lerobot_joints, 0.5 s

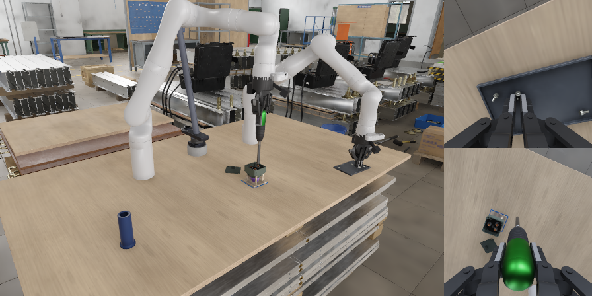R joints 46 27 22 70 -9 84 -5, 485 -59 319, 1 -1 -100, 34 -94 1, 32. L joints -16 53 1 77 0 50 38, 612 490 28, -1 1 -100, -37 -93 0, 6. Camera 1218 -855 645, -71 59 -38, 64 77 1
{"right_j1.pos": 45.6, "right_j2.pos": 27.3, "right_j3.pos": 22.0, "right_j4.pos": 70.0, "right_j5.pos": -9.4, "right_j6.pos": 84.1, "right_j7.pos": -5.0, "right_grip.pos": 38, "left_j1.pos": -15.6, "left_j2.pos": 52.9, "left_j3.pos": 0.9, "left_j4.pos": 77.3, "left_j5.pos": -0.4, "left_j6.pos": 50.1, "left_j7.pos": 38.3, "left_grip.pos": 7}

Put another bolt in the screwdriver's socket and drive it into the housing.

{"right_j1.pos": 45.6, "right_j2.pos": 27.3, "right_j3.pos": 22.1, "right_j4.pos": 69.9, "right_j5.pos": -9.4, "right_j6.pos": 84.3, "right_j7.pos": -5.0, "right_grip.pos": 27, "left_j1.pos": -15.3, "left_j2.pos": 53.2, "left_j3.pos": 0.9, "left_j4.pos": 76.5, "left_j5.pos": -0.4, "left_j6.pos": 50.8, "left_j7.pos": 38.0, "left_grip.pos": 1}
